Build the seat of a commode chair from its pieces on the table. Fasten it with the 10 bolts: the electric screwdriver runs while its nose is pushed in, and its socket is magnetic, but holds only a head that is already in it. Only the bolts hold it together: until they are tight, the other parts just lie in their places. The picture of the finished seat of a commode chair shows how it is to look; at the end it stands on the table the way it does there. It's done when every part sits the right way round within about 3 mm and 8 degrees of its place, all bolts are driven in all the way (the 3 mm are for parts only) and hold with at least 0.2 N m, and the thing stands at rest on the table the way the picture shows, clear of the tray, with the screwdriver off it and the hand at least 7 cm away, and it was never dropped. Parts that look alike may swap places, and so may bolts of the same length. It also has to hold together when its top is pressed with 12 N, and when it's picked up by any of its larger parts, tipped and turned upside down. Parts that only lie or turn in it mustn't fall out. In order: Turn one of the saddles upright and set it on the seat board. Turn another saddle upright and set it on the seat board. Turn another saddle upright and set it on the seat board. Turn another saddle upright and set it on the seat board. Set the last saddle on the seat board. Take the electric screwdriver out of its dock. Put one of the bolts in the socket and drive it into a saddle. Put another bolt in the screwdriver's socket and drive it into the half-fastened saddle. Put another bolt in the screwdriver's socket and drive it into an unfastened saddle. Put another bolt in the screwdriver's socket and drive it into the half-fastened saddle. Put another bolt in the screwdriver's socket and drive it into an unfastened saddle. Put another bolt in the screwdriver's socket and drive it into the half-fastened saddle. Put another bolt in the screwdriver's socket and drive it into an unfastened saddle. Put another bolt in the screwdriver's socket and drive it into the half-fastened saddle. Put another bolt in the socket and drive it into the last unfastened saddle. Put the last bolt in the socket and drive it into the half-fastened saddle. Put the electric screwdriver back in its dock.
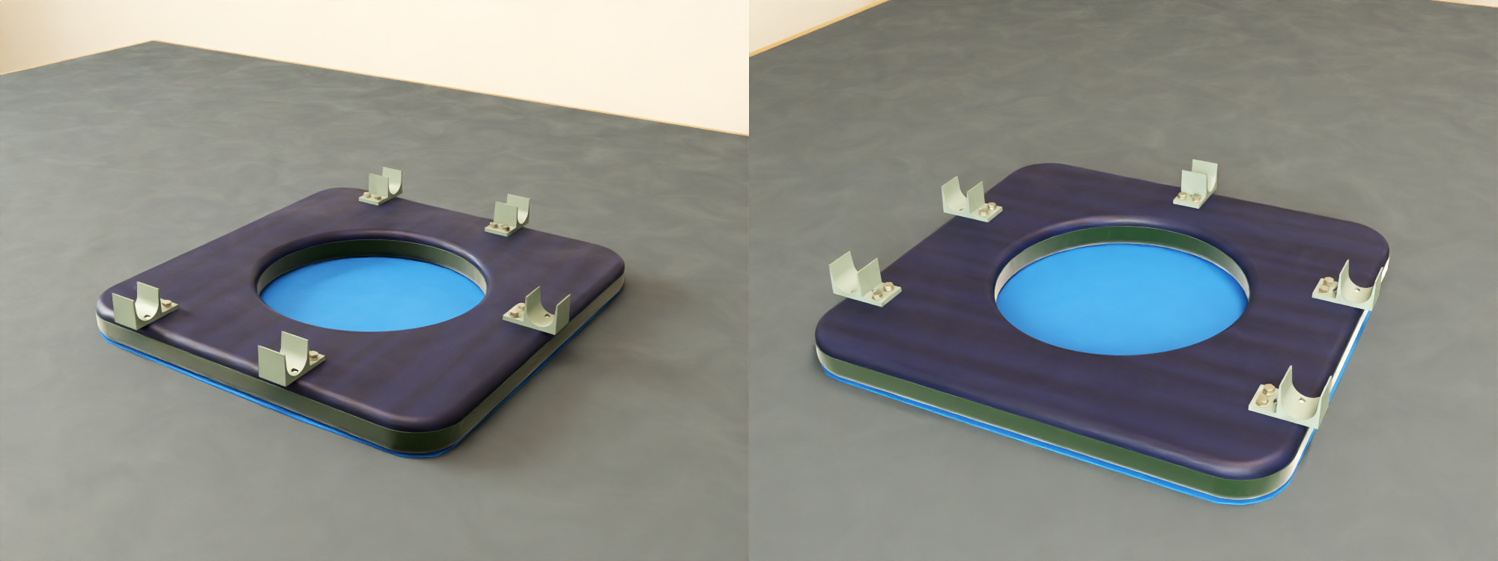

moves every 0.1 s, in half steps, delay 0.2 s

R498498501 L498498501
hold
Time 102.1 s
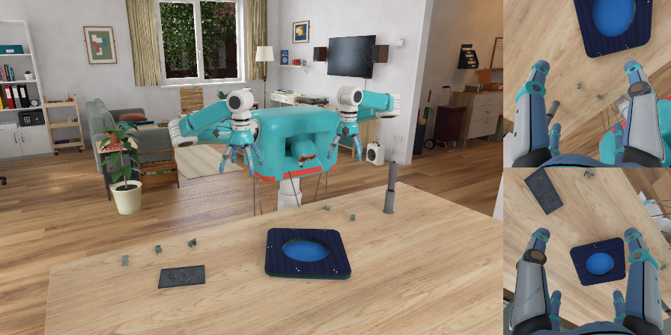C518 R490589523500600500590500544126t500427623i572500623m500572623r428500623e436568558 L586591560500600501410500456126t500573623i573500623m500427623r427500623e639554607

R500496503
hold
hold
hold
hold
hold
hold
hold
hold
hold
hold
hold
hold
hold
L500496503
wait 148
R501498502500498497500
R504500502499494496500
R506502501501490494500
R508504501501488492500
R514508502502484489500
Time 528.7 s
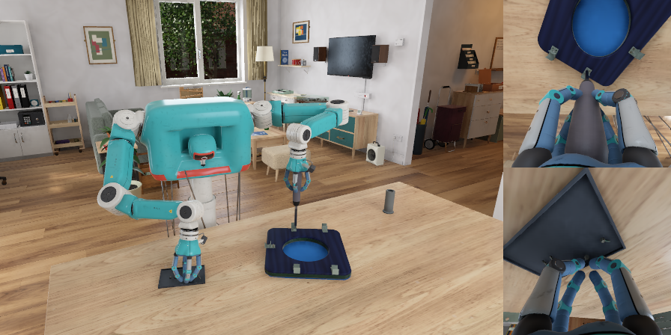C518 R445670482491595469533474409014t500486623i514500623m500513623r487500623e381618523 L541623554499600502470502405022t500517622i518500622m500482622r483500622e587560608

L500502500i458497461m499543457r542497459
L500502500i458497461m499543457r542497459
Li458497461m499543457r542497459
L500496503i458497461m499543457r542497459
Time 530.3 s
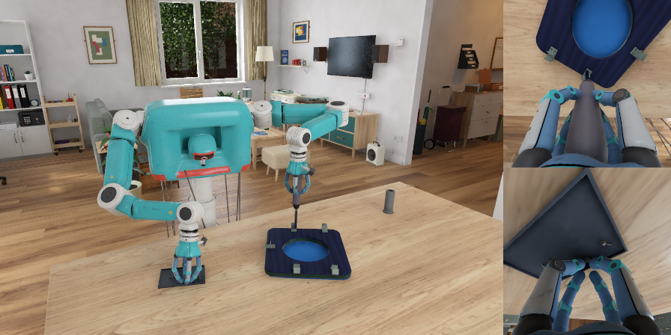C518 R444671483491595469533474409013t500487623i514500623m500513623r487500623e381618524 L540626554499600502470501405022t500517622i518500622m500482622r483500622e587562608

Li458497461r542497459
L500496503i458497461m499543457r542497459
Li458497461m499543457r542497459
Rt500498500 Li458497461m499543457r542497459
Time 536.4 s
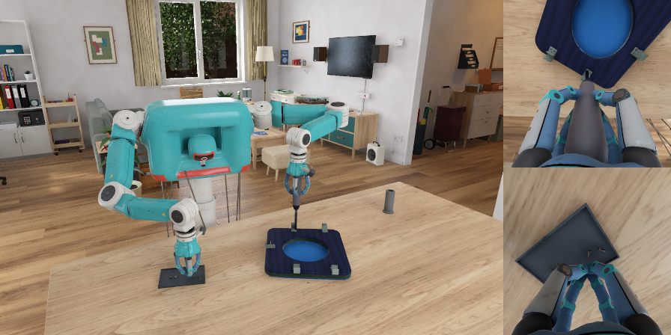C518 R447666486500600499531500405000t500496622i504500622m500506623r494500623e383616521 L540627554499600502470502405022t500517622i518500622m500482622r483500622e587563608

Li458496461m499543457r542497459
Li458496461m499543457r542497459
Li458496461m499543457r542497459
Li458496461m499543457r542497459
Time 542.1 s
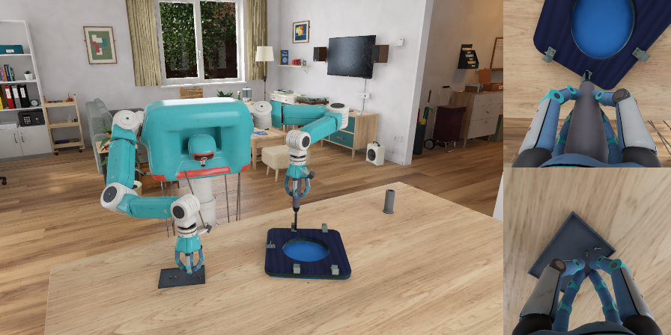C518 R448664488500600500508500400013t500487623i514500623m500513623r487500623e384617523 L540629554500600502470502405022t500517622i518500622m500482622r483500622e587564608

Li458496462m499543458r542497460
L500506503i458496462m499543458r542497460
Li458496462m499543458r542497460
Li458496461r542497459
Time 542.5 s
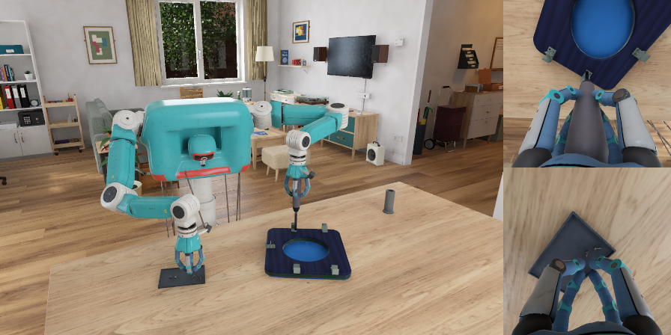C518 R448664488500600500508500400013t500487623i514500623m500513623r487500623e384617523 L540629554500600502470502405022t500517622i518500622m500482622r483500622e587564608

Li458496461r542497459
Li458496461r542497459
Lt500470478i458496462r542497460
Li458496462r542497460
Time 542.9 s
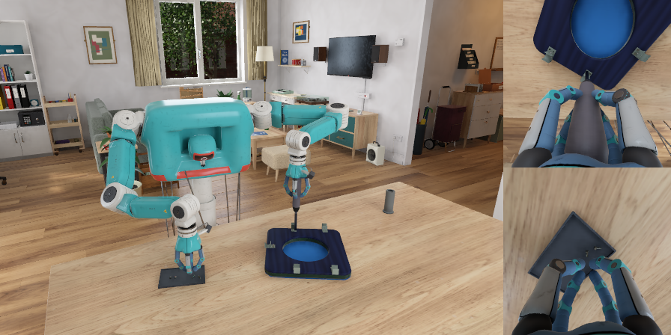C518 R448664488500600500508500400013t500487623i514500623m500513623r487500623e384617523 L540629554500600502470502405022t500517622i518500622m500482622r483500622e587564608

Li458496461r542497459
Li458496461r542497459
Li458496461m499543457r542497459
Li458496461m499543457r542497459
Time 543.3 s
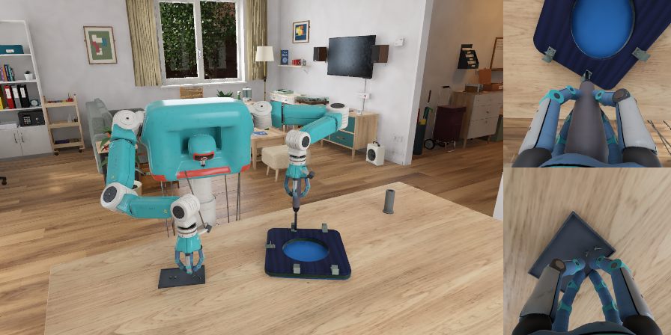C518 R448664488500600500508500400013t500487623i514500623m500513623r487500623e384617523 L540629554500600502470502405022t500517622i518500622m500482622r483500622e587564608

Li458496462m499543458r542497460
Li458496462m499543458r542497460
Li458496462m499543458r542497460
Li458496461r542497459
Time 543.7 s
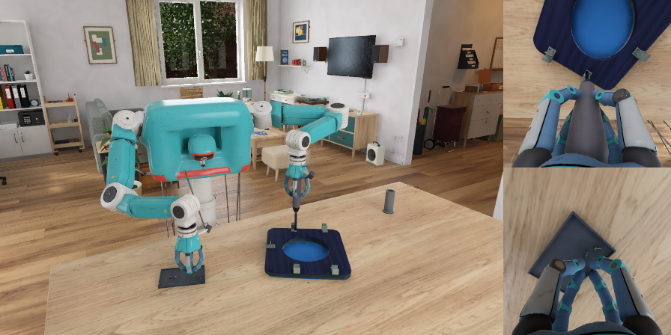C518 R448664488500600500508500400013t500487623i514500623m500513623r487500623e384617523 L540629554500600502470502405022t500517622i518500622m500482622r483500622e587564608

Li458496461r542497459
Li458496461m499543457r542497459
Li458496461m499543457r542497459
Li458496462m499543458r542497460
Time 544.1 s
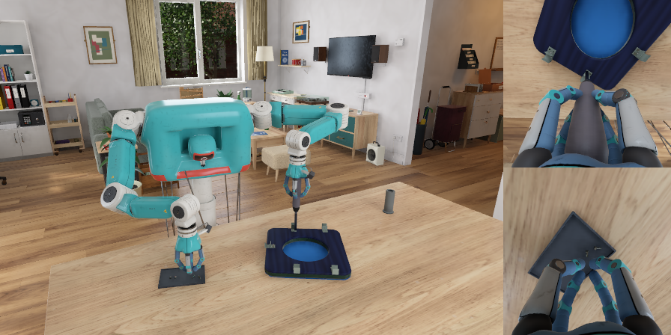C518 R448664488500600500508500400013t500487623i514500623m500513623r487500623e384617523 L540629554500600502470502405022t500517622i518500622m500482622r483500622e587564608

Li458496462m499543458r542497460
Li458496462m499543458r542497460
Li458496461m499543457r542497459
Li458496461m499543457r542497459
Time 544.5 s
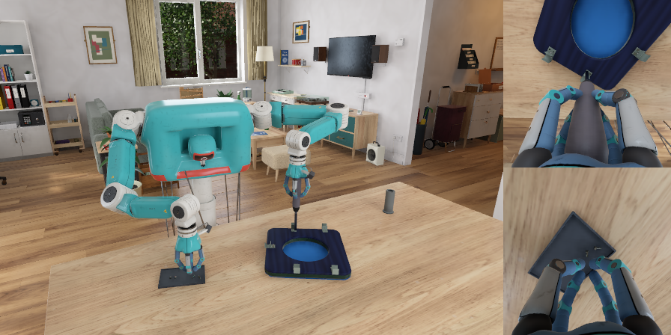C518 R448664488500600500508500400013t500487623i514500623m500513623r487500623e384617523 L540629554500600502470502405022t500517622i518500622m500482622r483500622e587564608

Li458496462m499543458r542497460
Li458496462m499543458r542497460
Li458496462m499543458r542497460
R500500500 L501504502i458496461m499543457r542497459
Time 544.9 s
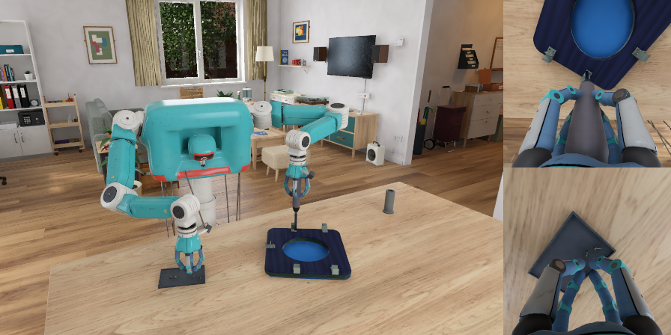C518 R448664488500600500508500400013t500487623i514500623m500513623r487500623e384617523 L540629554500600502470502405022t500517622i518500622m500482622r483500622e587564608

R500510500 L501494502i458496461m499543457r542497459
R498520501500502500500 L500482503i458496461r542497459
R500524503 L500470503i458496462m499543458r542497460
R500522503 L501456502i458496461m499543457r542497459
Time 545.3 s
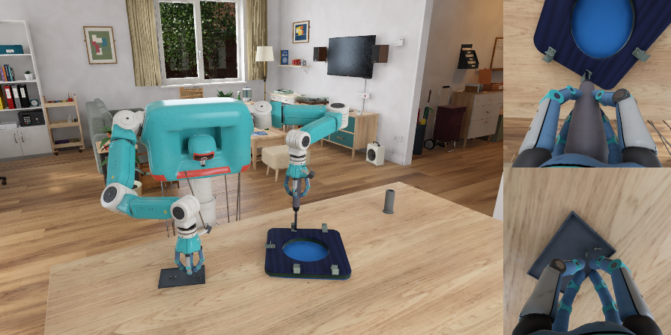C518 R447665488500600500508500400013t500487623i514500623m500513623r487500623e384617523 L540628554500600502470502405022t500517622i518500622m500482622r483500622e587564608

R498516501 L500454503i458496461m499543457r542497459
R498510501 L498458501i458496461m499543457r542497459e500474503
R500504503 L498464501i458496461m499543457r542497459
L498472501i458496461m499543457r542497459
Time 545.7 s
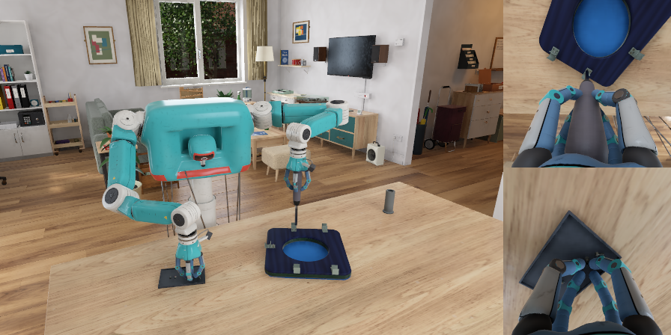C518 R447671488499600500507500400013t500487623i514500623m500513623r487500623e385619524 L541621555500600502470502405022t500517622i518500622m500482622r483500622e587560609

Li458496461m499543457r542497459
Rt500499500r499500500 L500492500i458496461m499543457r542497459
Li458496461m499543457r542497459
Li458496461m499543457r542497459
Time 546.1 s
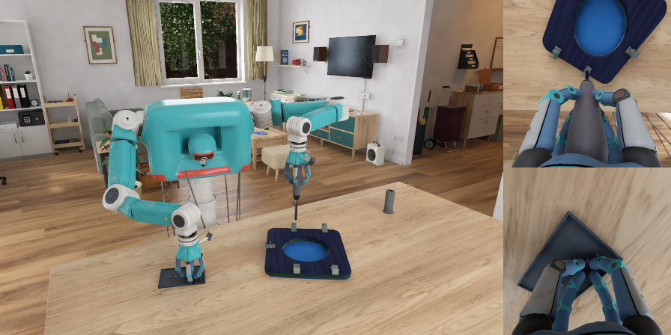C518 R447671488500600500507500400013t500487623i514500623m500513623r487500623e385619525 L540617554500600502470502405022t500517622i518500622m500482622r483500622e587557609

Li458496461m499543457r542497459
Li458496461m499543457r542497459
Rt500505500i496500500m500495500r505500500 Li458496461m499543457r542497459
Li458496461m499543457r542497459
Rt500505500i495500500m500495500r505500500 Li458496461m499543457r542497459
Rt500505500i495500500m500495500r505500500 Li458496461m499543457r542497459
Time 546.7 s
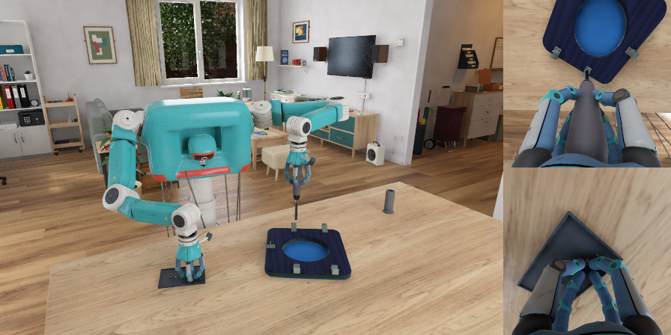C518 R447671488500600500507500400008t500489623i512500623m500511623r489500623e385619525 L541617554500600502470502405022t500517622i518500622m500482622r483500622e587557609

Rt500505500i495500500m500495500r505500500 Li458496461m499543457r542497459
Rt500505500i495500500m500494500r506500500 Li458496461m499543457r542497459
Ri495500499m500496499r505500499 Li458496461m499543457r542497459
Rt500510494i485500492m500485491r515500491 Li458496461m499543457r542497459
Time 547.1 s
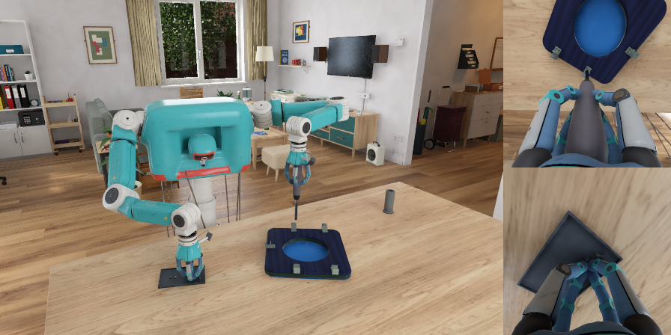C518 R447671488500600500507500400001t500493624i508500624m500508624r492500624e385619525 L540617554500600502470502405022t500517622i518500622m500482622r483500622e587557609

Rt500519487i474500481m500473480r527500480 Li458496461m499543457r542497459
R500492500t500524482i468500473m500466472r534500472 Li458496461m499543457r542497459
R500480503 Li458496461m499543457r542497459
R500470500t500522484m500468473 L500494503i458496461m499543457r542497459
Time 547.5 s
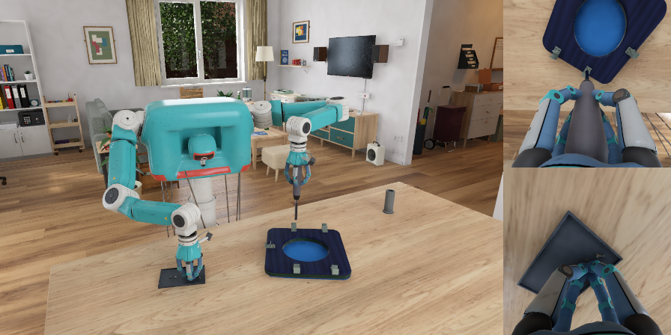C518 R447671488499600500507500400000t500496623i505500623m500506624r493500624e385619524 L541617554500600502470502405022t500517622i518500622m500482622r483500622e587557609

R500466500 Li458496461m499543457r542497459
R500466500 Li458496461m499543457r542497459
R498470501 Li458496461m499543457r542497459
R498480501 Li458496461m499543457r542497459
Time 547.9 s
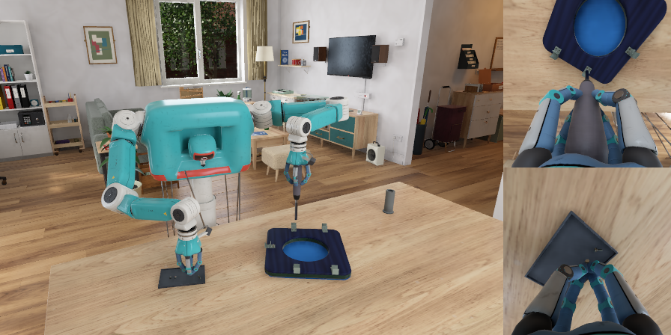C518 R447666488500600500507500400000t500496623i505500623m500506624r494500624e384618523 L541617554500600502470502405022t500517622i518500622m500482622r483500622e587557609

Li458496461m499543457r542497459
Li458496461r542497459
Li458496461r542497459
Li458496461r542497459
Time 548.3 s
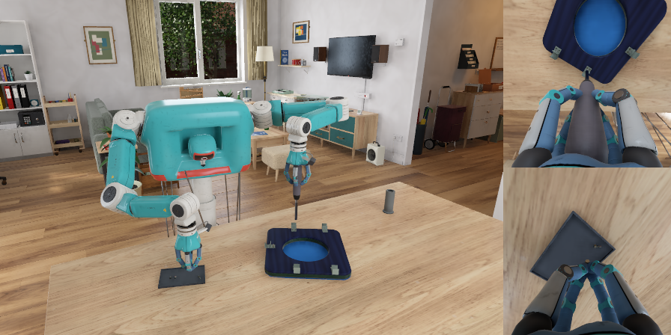C518 R447663488500600500507500400000t500496623i505500623m500506624r494500624e384617523 L541617554500600502470502405022t500517622i518500622m500482622r483500622e587557609

Li458496461r542497459
Li458496461r542497459
Li458496461r542497459
Li458496461r542497459
Li458496461r542497459
Li458496461r542497459
Li458496461r542497459
Li458496461r542497459
Li458496461r542497459
R502496503502502499500 Li458496461r542497459
R516496508506508488500 Li458496461r542497459
R535498514509516476500e498514511 Li458496461r542497459
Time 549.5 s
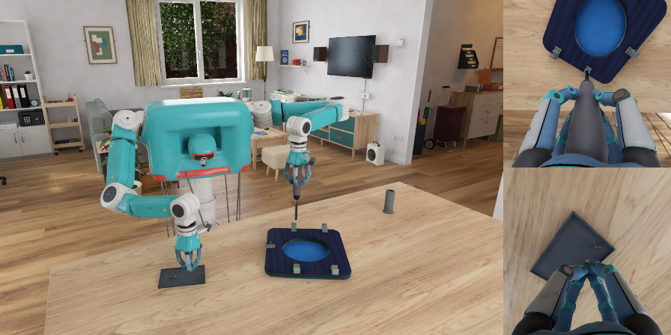C518 R447663488500600500507500400000t500496623i505500623m500506624r494500624e384617523 L541617554500600502470502405022t500517622i518500622m500482622r483500622e587557609

R550500520514522465500 Li458496461r542497459
R559500526518526457500 Li458496461r542497459
R562500526522526456500 Li458496461r542497459
R563502528525526457500 Li458496461r542497459
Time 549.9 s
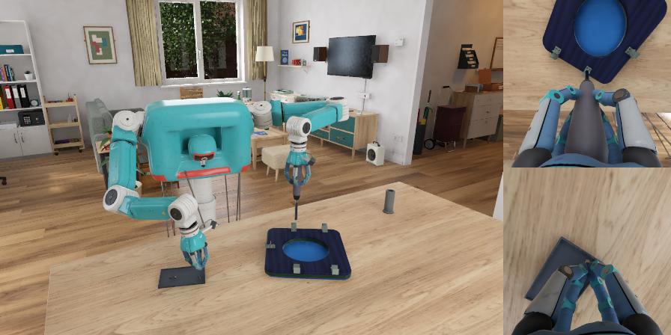C518 R457663491521598507494509401000t500496623i505500623m500506624r494500624e385620525 L541617554500600502470502405022t500517622i518500622m500482622r483500622e587557609

R562502526526526458500 Li458496461r542497459
R556502526526524461500 Li458496461r542497459
R544500520522518469500 Li458496461r542497459
R533502515517512475500 Li458496461r542497459
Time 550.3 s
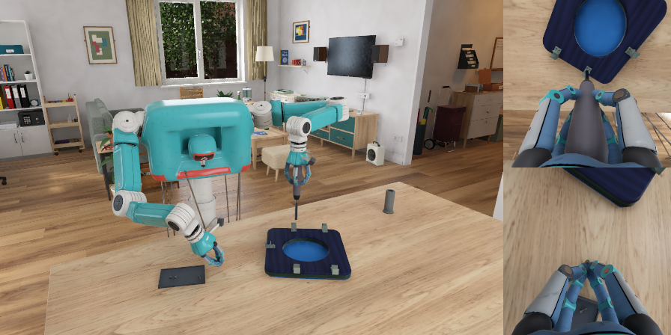C518 R473664498556581519481535408000t500496623i504500623m500506624r494500624e389628536 L541617554500600502470502405022t500517622i518500622m500482622r483500622e587557609

R519500509509506486500 Li458496461r542497459
Li458496461r542497459
Li458496461r542497459
R498496501500500500500 Li458496461r542497459
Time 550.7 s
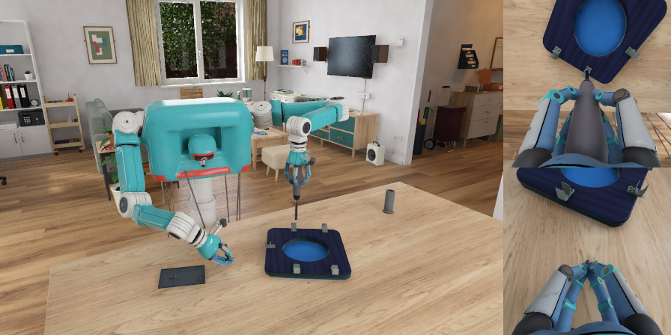C518 R478664500566572522480545413000t500497623i504500623m500506624r494500624e391630539 L541617554500600502470502405022t500517622i518500622m500482622r483500622e587557609

Li458496461r542497459
Li458496461r542497459
Li458496461r542497459
Li458496461r542497459
Li458496461r542497459
Li458496461r542497459
Li458496461r542497459
Li458496461r542497459
Li458496461r542497459
Li458496461r542497459
Li458496461r542497459
Li458496461r542497459
Li458496461r542497459
Li458496461r542497459
Lt500470477i458496461r542497459
Li458496461r542497459
Li458496461r542497459
Li458496461r542497459
Li458496461r542497459
Li458496461r542497459
Li458496461r542497459
Li458496461r542497459
Li458496461r542497459
Li458496461r542497459
Li458496461r542497459
Li458496461r542497459
Li458496461r542497459
L494494495500492503500i458496461r542497459
L483496477499476508500i458496461r542497459
L470496460497458512500i458496461r542497459
L461496447497442517500i458496461r542497459
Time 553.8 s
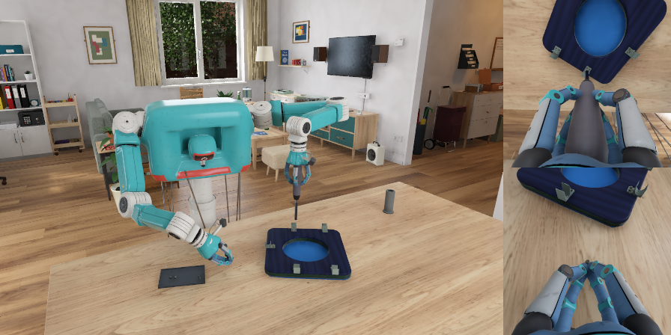C518 R478664500566572522480545413000t500497623i504500623m500506624r494500624e391630539 L540617554499600502472501404022t500517622i518500622m500482622r483500622e587557609

L453496440500432520500i458496462r542497460
L452496438502428523500i458496462r542497460
L452496436505428524500i458496461r542497459
L452496436509428526500i458496462r542497460e482518451
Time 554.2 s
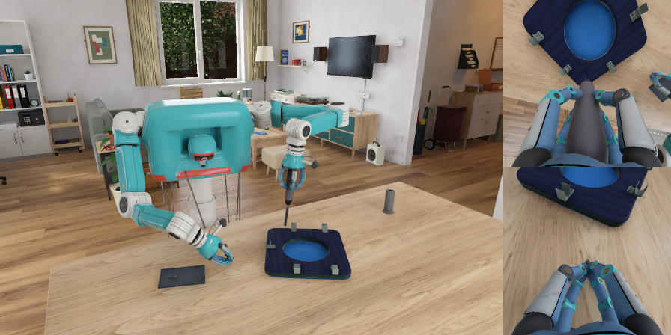C518 R478664500566572522480545413000t500497623i504500623m500506624r494500624e391630539 L532617543487599498513500401022t500517622i518500622m500482622r483500622e585562600

L451496434510428527500i458496462r542497460
L451494434513430528500i458496461r542497460
L450494435516430528500i458496462r542497460
L450500435519432529500i458496462r542497460
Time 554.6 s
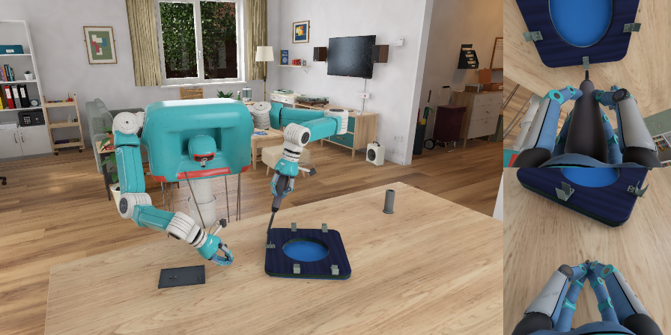C518 R478665500566572522480545413000t500497623i504500623m500506624r494500624e390631539 L519617526469595492567516427022t500517622i518500622m500482622r483500622e580568586

L453504440520440527500i458496462r542497460
L459506451518450524500i458496462r542497460
L467508465513466518500i458496461r542497459
L477512482507482510500i458496461r542497459
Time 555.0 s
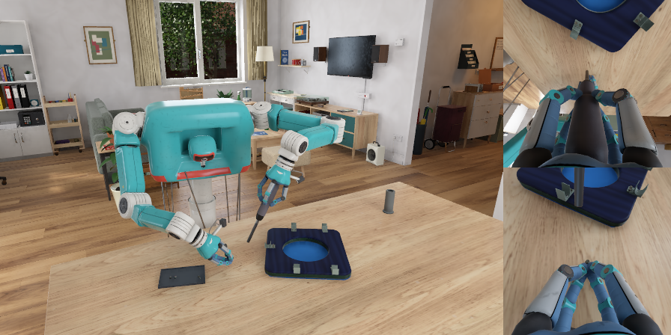C518 R478665500566572522480545413000t500497623i504500623m500506624r494500624e391631539 L508619511455588487587540470022t500517622i518500622m500482622r483500622e574574577

L485512493502492503500i458496461r542497459
L489510498i458496461r542497459
L493504500i458496461r542497459
Li458496461r542497459
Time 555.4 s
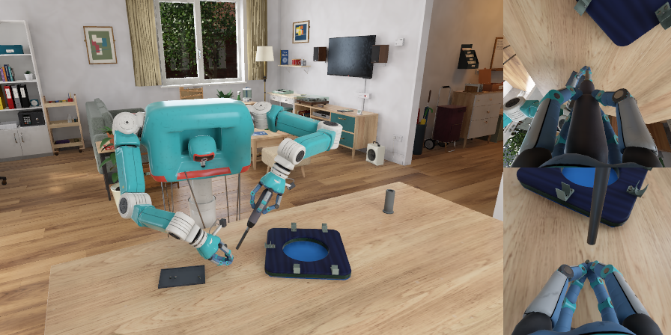C518 R478664500566572522480545413000t500497623i504500623m500506624r494500624e391631539 L504622507451586485587547484022t500517622i518500622m500482622r483500622e572576575

L500496503i458496461r542497459
Li458496461r542497459
Li458496461r542497459
Li458496461r542497459
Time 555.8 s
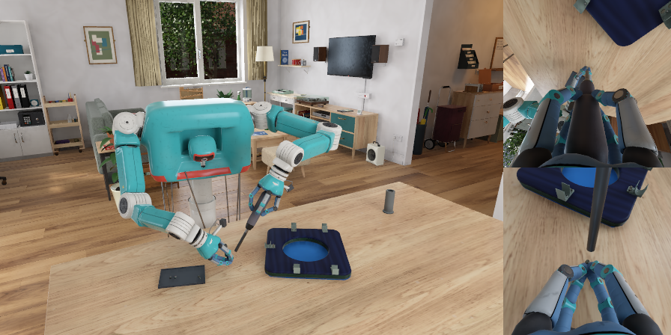C518 R478664500566572522480545413000t500497623i504500623m500506624r494500624e391631539 L503623507451586485587547484022t500517622i518500622m500482622r483500622e571577574

Li458496461r542497459
Li458496461r542497459
Li458496461r542497459
Li458496461r542497459
Li458496461r542497459
Li458496461r542497460
Li458496461r542497460
Li458496461r542497459
Li458496461r542497459
Li458496461r542497460
Li458496461r542497460
Li458496461r542497460
Li458496461r542497460
Li458496461r542497460
Li458496461r542497460
Li458496461r542497460
Li458496461r542497460
Li458496461r542497460
Li458496461r542497460
L498498501i458496461r542497460
L496506501i458496461r542497460
L494514502i458496461r542497460
L493518500i458496461r542497460
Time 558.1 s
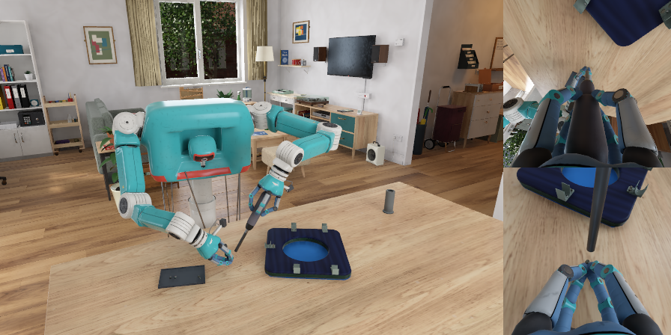C518 R478664500566572522480545413000t500497623i504500623m500506624r494500624e391631539 L503624507451586485587547483022t500517622i518500622m500482622r483500622e571578574

L492516499i458496461r542497460
R500494503 L493512500i458496461r542497460
L496506501494510499500i458496461r542497460
L498500501485528496500i458496461r542497460
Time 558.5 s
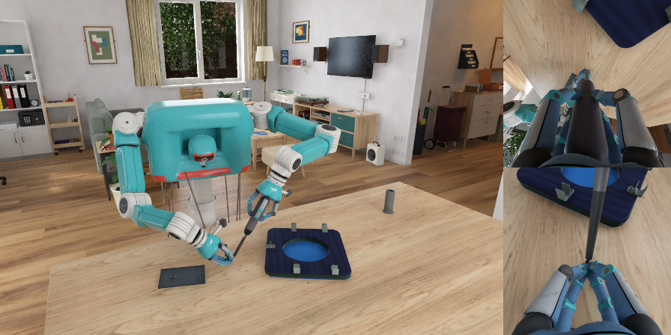C518 R478664500566572522480545413000t500497623i504500623m500506624r494500624e391631539 L501628507451586485587547483022t500517622i518500622m500482622r483500622e570580573

L500498503476540495500i458496461r542497460
L501498504474542495500i458496461r542497460
L501498504474544495500i458496461r542497460
L500496500475544493500i458496461r542497460
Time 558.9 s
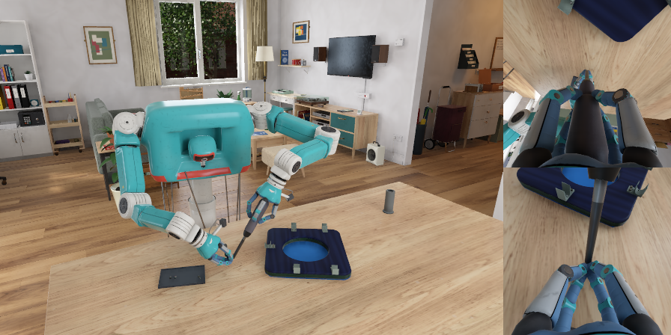C518 R478665500566572522480545413000t500496623i504500623m500506624r494500624e390631539 L501630507450585485582541459022t500517622i518500622m500482622r483500622e570581574

L500498497475544493500i458496461r542497460
L503498500474542495500i458496461r542497460
L502498503475542496500i458496461r542497460
L500498500475544493500i458496461r542497460
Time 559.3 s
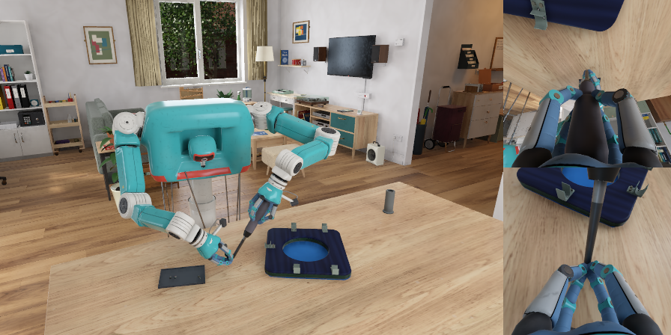C518 R478664500566572522480545413000t500496623i505500623m500506624r494500624e390631539 L501630506449585486566529431022t500517622i518500622m500482622r483500622e570582574

L499496498475544493500i458496461r542497460
L499498498474542495500i458496461r542497460
L502498499474542495500i458496461r542497460
L500498500475544493500i458496461r542497460
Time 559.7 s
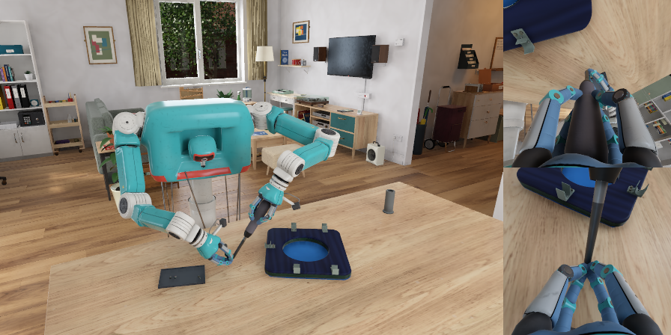C518 R478664500566572522480545413000t500496623i505500623m500506624r494500624e390631539 L502630506447584488536509407022t500517622i518500622m500482622r483500622e569584574

L499496498475544493500i458496461m500543458r542497460
L499496498474544495500i458496461m500543457r542497460
L500498497475542496500i458496461r542497460
L499498498476542495500i458496461r542497460
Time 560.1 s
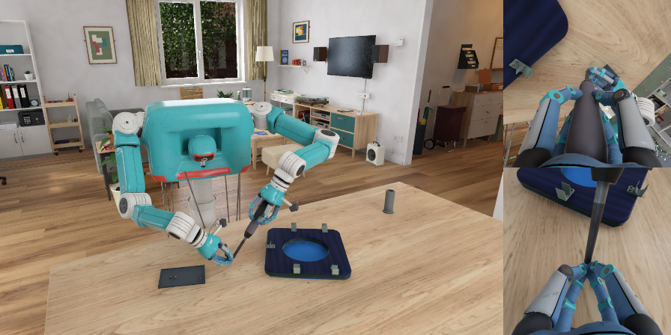C518 R478664500566572522480545413000t500496623i505500623m500506624r494500624e390631539 L502630506447584489508492401022t500517622i518500622m500482622r483500622e569584573

L497496500479534495500i458496461m500543458r542496460
Li458496461m500543457r542497460
Li458496461r542496460
Li458496461m500543458r542496460
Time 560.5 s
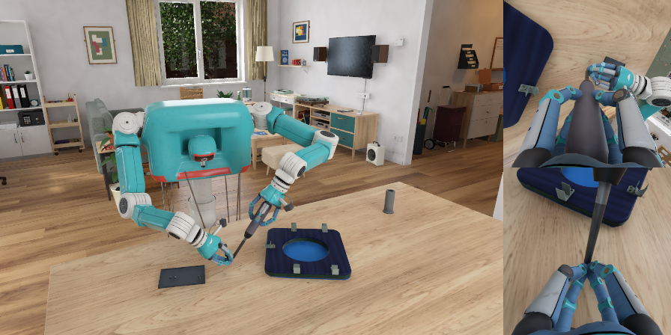C518 R478664500566572522480545413000t500496623i505500623m500506624r494500624e390631539 L502630505446584491477475406022t500517622i518500622m500482622r483500622e568585573

Li458496461r542496460
Li458496461r542496460
Rt500520485i472500477m500469475r531500475 Li458496461m500543457r542496460
Rt500516489i477500483m500475482r525500482 Li458496461r542496460
Rt500513492i482500487m500479486r521500486 Li458496461r542496460
Rt500511494i485500490m500482489r518500489 Li458496461m500543458r542496460
R498496501t500509495i487500492m500484491r516500491 Li458496461r542496460
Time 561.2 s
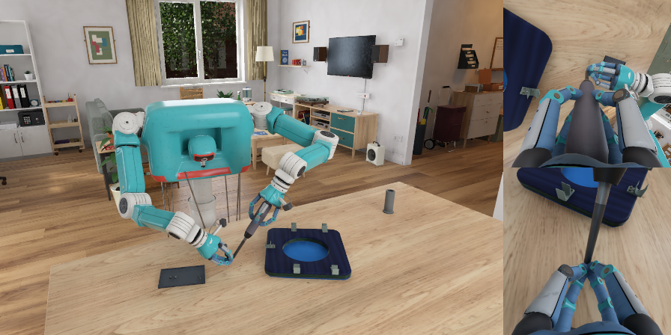C518 R478664500566572522480545413000t500496623i505500623m500506624r493500624e390631539 L502630505446584491476474406022t500517622i518500622m500482622r483500622e568585573

R494502499t500508495i488500493m500486492r514500492 Li458496461r542496460
R489510498t500507496i489500494r513500493 Li458496461m500543457r542496460
R480508497i490500494m500487493 Li458496461r542496460
R474500495t500507496m500488493r512500493 Li458496461r542496460
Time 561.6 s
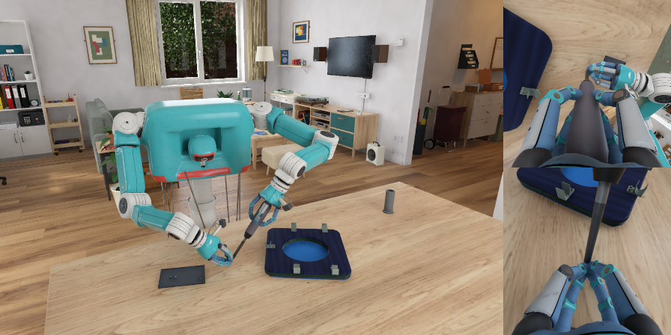C518 R477665499566572522480545413000t500496623i505500623m500506625r493500624e390631539 L502631505446584491476474406022t500517622i518500622m500482622r483500622e568585573

R474494495i491500495m500488494r512500494 Li458496461r542496460
R478494497t500506497m500489494r511500494 Li458496461r542496460
R487494500 Li458496461r542496460
Li458496461r542496460
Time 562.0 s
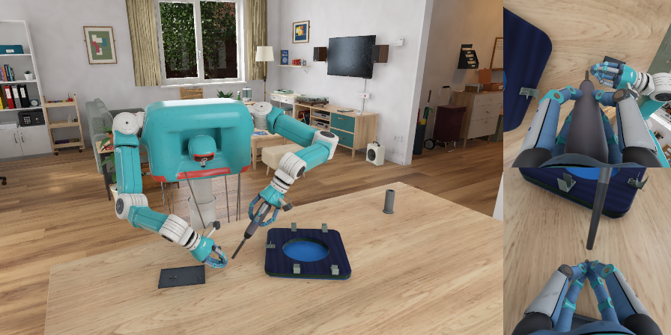C518 R472666498566572522480545413000t500495623i506500624m500507625r493500625e387632539 L502631505446584490476474406022t500517622i518500622m500482622r483500622e568585573

Li458496461r542496460
Ri492500495 Li458496461r542496460
Li458496461r542496460
Li458496461r542496460
